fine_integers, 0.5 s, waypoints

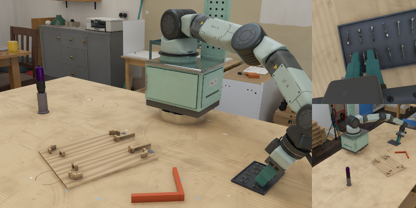R 315 437 24, -6 -47 -88, -99 13 0, 13. Camera 1094 614 485, -78 -53 -33, -57 82 2
31544,43749,2410,18038,-20589,4556,1257

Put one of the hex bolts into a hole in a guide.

31599,43711,1819,18039,-20608,4547,1257
